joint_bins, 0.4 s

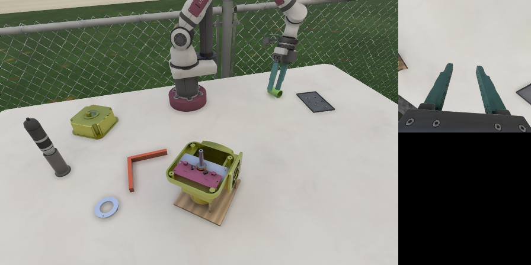R joints -70 30 106 -41 65 41, 192 305 128, 24 -25 -94, -40 86 -33, 45. Camera 866 -125 561, -74 15 -65, 22 97 -4

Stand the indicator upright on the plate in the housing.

79 148 112 120 131 191 143
